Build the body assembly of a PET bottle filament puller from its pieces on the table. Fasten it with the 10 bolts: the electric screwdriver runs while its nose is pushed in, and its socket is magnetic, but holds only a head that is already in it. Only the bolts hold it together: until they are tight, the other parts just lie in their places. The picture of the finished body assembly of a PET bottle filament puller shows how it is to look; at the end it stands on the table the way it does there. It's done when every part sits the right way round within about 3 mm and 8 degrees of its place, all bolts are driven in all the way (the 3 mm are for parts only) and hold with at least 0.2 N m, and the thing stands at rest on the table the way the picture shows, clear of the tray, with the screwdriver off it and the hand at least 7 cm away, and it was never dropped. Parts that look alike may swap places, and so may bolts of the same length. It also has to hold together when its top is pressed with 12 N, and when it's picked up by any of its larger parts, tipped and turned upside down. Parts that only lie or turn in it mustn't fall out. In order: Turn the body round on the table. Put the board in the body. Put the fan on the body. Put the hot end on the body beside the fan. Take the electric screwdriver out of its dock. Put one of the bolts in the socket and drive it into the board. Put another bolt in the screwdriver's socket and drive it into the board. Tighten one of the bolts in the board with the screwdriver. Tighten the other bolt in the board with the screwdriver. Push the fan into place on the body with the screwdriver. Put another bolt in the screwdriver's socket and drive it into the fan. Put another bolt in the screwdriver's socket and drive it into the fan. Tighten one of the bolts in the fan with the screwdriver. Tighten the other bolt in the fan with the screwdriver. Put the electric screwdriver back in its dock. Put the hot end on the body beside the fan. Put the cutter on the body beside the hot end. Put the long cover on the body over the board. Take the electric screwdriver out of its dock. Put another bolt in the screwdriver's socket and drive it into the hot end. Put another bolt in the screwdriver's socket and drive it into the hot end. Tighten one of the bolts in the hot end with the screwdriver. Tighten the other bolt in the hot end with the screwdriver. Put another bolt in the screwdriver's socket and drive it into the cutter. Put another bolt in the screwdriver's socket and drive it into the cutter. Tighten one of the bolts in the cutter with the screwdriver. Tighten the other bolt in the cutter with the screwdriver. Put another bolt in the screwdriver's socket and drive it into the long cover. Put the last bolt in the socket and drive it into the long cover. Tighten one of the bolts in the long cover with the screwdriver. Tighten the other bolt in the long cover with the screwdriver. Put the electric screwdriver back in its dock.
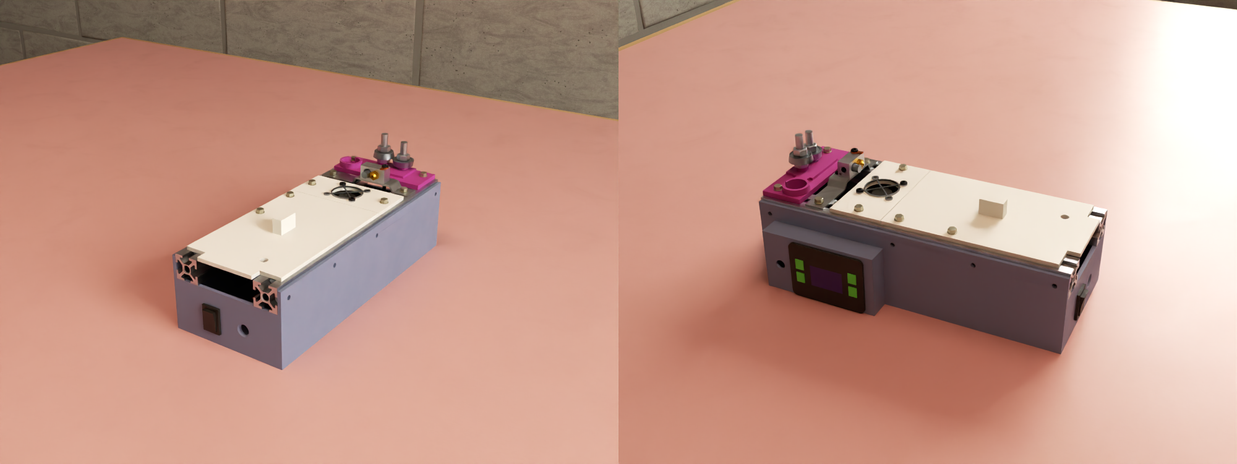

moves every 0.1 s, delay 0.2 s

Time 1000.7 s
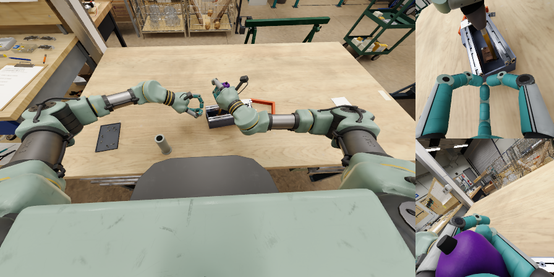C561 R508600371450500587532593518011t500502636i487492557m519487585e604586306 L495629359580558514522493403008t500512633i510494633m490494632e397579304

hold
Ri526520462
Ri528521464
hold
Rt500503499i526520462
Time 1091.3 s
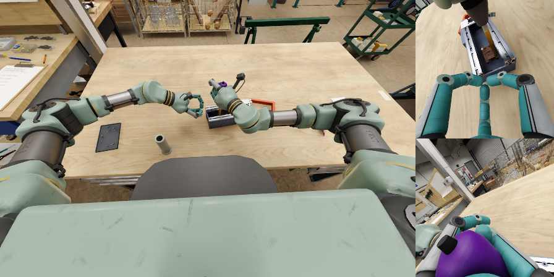C561 R504599369446504584539590521011t500502637i487492557m519487585e604581309 L495630359580558514522493403008t500512633i510494633m490494632e397579304

hold
Ri526521462
Rt500503498i528521464
hold
Ri526521462
Rt500502499i528521464
hold
Ri526521462
Ri528521464
hold
Ri526521462
Ri528521464
hold
Rt500503499i526521462
Ri528521464
hold
Ri526521462
Ri528521464
R500499499t500504498
R501500499t500503498i526521462
Ri528521464
R500500499t500502499
R500500499i526521462
Ri528521464
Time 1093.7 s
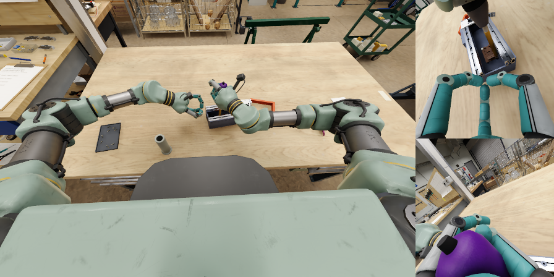C561 R505600369446504584539590521011t500503636i487492557m519487585e604582308 L495630359580558514522493403008t500512633i510494633m490494632e397579304

R500500498
Rt500503498i526521462
Ri528521464
R500499499
Rt500502499i526521462
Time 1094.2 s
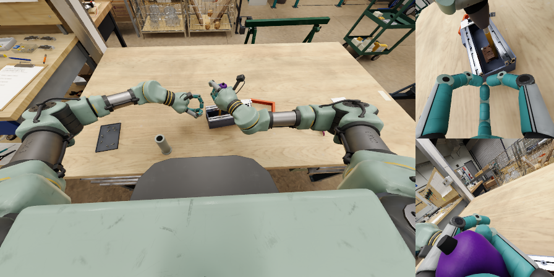C561 R505601369446504584539590521011t500502636i487492557m519487585e604582308 L495630359580558514522493403008t500512633i510494633m490494632e397579304

Ri528521464
hold
Ri526521462
Ri528521464
hold
Rt500503499i526521462
Ri528521464
hold
Ri526521462
Ri528521464
Rt500503498
Ri526521462
Ri528521464
hold
Ri526521462
Ri528521464
hold
Ri526521462
Ri528521464
hold
Ri527521462
Ri528521464
hold
Ri527521462
Ri528521464
hold
Rt500502499i527520462
Ri528521464
hold
Ri527520462
Ri528521464
hold
Ri527520462
Ri528521464
hold
Ri527520462
Ri528521464
hold
Ri527520462
Ri528521464
hold
Ri527520462
Ri528521464
hold
Ri527520462
Rt500503499i528521464
hold
Ri527520462
Ri528521464
hold
Ri527520462
Ri528521464
Rt500503498
Ri527520462
Ri528521464
Rt500502499
Ri527520462
Ri528521464
hold
Ri527521462
Ri528521464
R500499499
R500500500i527520462
R499501500i528521464
R499502500
Ri527520462
R499502499i528521464
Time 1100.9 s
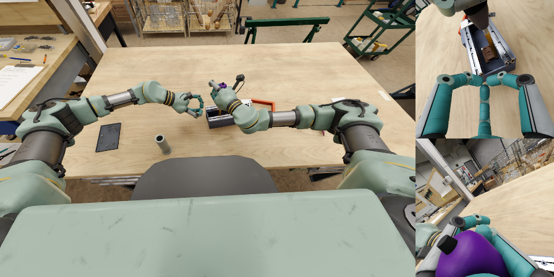C561 R504601370446505584539590520011t500502636i487492557m519487585e604582309 L495630359580558514522493403008t500512633i510494633m490494632e397579304

hold
Ri527521462
Rt500503499i528521464
R500500498
R501498498i527520462
Ri528521464
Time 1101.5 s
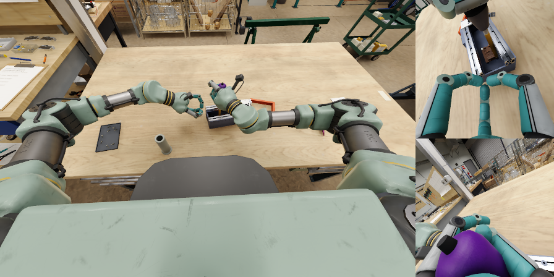C561 R504601370446506584540590520011t500502637i487492557m519487585e603582309 L495630359580558514522493403008t500512633i510494633m490494632e397579304

R501498498t500504497
Rt500503498i527520462
Ri528521464
hold
Ri527520462
Ri528521464
hold
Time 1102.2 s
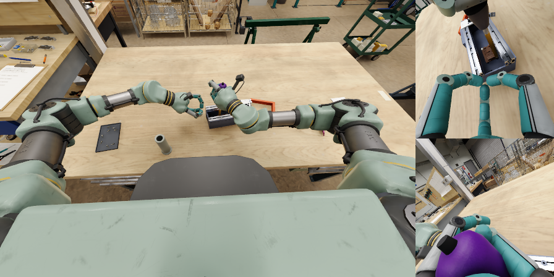C561 R504601369446505584539590520011t500503636i487492557m519487585e604582309 L495630359580558514522493403008t500512633i510494633m490494632e397579304

Ri527520462
Ri528521464
hold
Ri527520462
Ri528521464
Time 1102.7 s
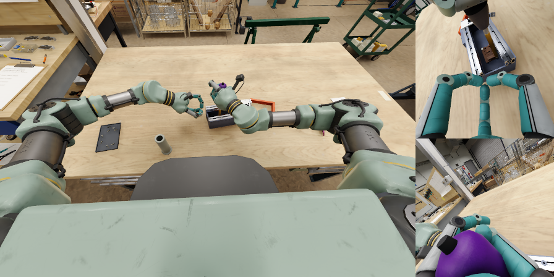C561 R504601370446505584539590520011t500503636i487492557m519487585e604582309 L495630359580558514522493403008t500512633i510494633m490494632e397579304

hold
Ri527520462
Ri528521464
hold
Ri527520462
Ri528521464
hold
Ri527520462
Ri528521464
hold
Ri527520462
Ri528521464
hold
Ri527520462
Ri528521464
hold
Ri527520462
Ri528521464
hold
Ri527520462
Ri528521464
hold
Ri527520462
Ri528521464
hold
Ri527520462
Ri528521464
hold
Ri527520462
Ri528521464
hold
Ri527520462
Ri528521464
hold
